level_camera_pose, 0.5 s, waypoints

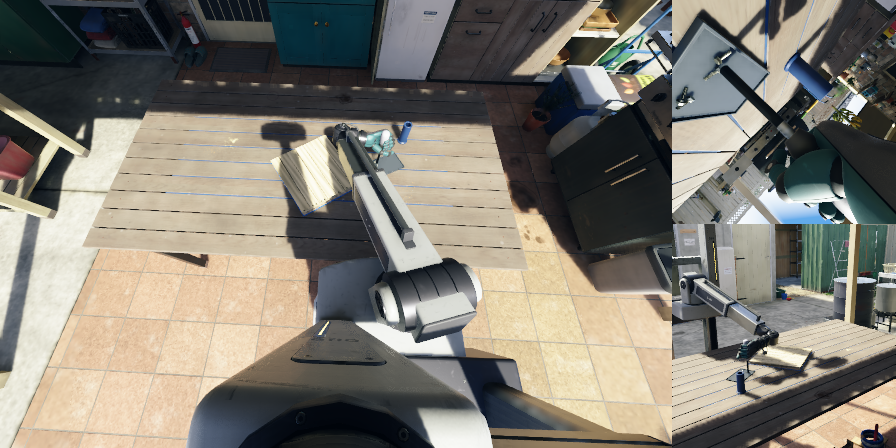R 243 755 609, 76 6 -65, 64 18 75, 0, tips 35 65 102, 18 32 74, 5 29 74, -8 26 68, -20 27 68. Base. Camera 884, 0 93 36, 100 0 0
R561689402576506435564518575000t500500500i500500500m500500500r500500500l500500500 B500500500

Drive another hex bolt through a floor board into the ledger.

R561687403576506435564518575000t499502500i501500500r499501487l501500479
